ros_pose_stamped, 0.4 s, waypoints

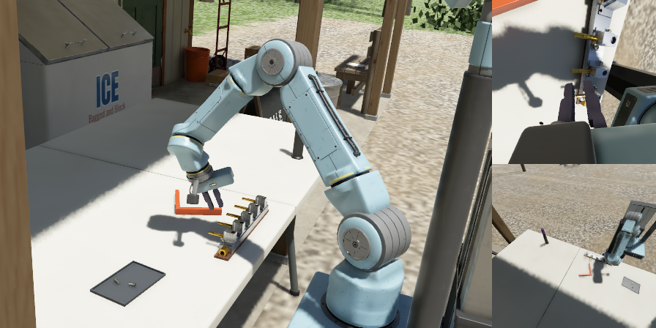R 491 -190 94, -30 -28 -91, -87 -32 38, 14. Base. Camera -12 1024 720, 31 -88 -36, -93 -36 9
pose: {position: {x: 0.4908, y: -0.1897, z: 0.0943}, orientation: {x: 0.811, y: -0.547, z: -0.048, w: 0.202}}
gripper: {position: 0.0139}
base: {forward: 0.0000, left: 0.0000, turn_left: 0.000}

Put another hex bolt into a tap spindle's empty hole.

pose: {position: {x: 0.5286, y: -0.0754, z: 0.0928}, orientation: {x: 0.874, y: -0.419, z: -0.204, w: 0.137}}
base: {forward: 0.0000, left: -0.0001, turn_left: 0.000}
